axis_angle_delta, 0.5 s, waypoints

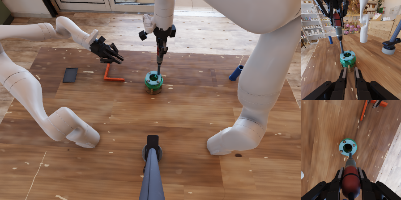R 430 -15 286, 0 1 -100, 97 26 0, 32. L 452 206 191, -32 -89 -34, -93 36 -6, 17. Camera -97 3 806, 45 2 -89, 5 -100 0

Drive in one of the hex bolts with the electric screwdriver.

right position: 0.0 -0.3 -0.9; rotation: -0.85 -0.40 -0.34 0.7; gripper: 0.0
left position: 0.0 0.0 0.0; rotation: -0.65 -0.27 -0.71 0.2
